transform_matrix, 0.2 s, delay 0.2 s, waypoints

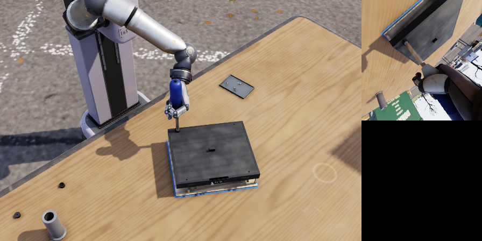R 571 -193 935, -4 -94 -34, 90 12 -42, 0, tips 33 50 88, 17 30 67, 4 29 66, -8 25 62. Base. Camera 1144 -649 1788, -48 43 -77, 66 75 1
matrix: -0.431 0.902 -0.037 0.571 0.321 0.115 -0.940 -0.193 -0.843 -0.417 -0.339 0.935; gripper: 0.000; thumb: 0.033 0.050 0.088; index: 0.017 0.030 0.067; middle: 0.004 0.029 0.066; ring: -0.008 0.025 0.062
base: 0.000 0.000 0.000

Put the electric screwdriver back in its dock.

matrix: -0.442 0.896 -0.041 0.570 0.305 0.107 -0.946 -0.193 -0.844 -0.431 -0.320 0.929; thumb: 0.029 0.061 0.082; index: 0.017 0.038 0.042; middle: 0.006 0.035 0.041; ring: -0.007 0.035 0.038
